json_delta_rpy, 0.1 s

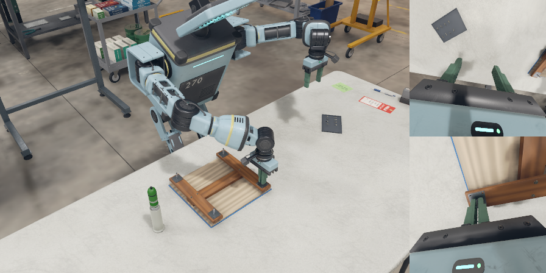R 613 -97 56, 1 0 -100, -100 1 -1, 4. L 471 342 282, 0 0 -100, 0 -100 0, 69. Base. Camera 1375 -924 1122, -65 47 -60, 61 79 -4

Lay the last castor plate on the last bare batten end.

{"right": {"position": {"x": 0.4, "y": 1.5, "z": 0.1}, "grip": 0.00}}
